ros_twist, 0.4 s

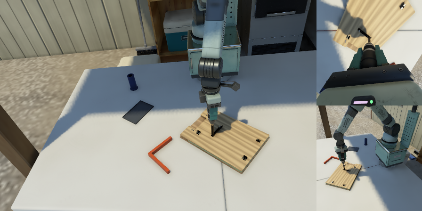R 471 -29 918, 0 0 -100, 98 18 0, 36. Camera 1205 -51 1654, -72 -19 -67, -10 98 -16

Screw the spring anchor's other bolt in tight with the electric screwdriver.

twist: {linear: {x: 0.000, y: -0.003, z: 0.025}, angular: {x: 0.00, y: 0.00, z: 0.00}}
gripper: {position: 0.000}
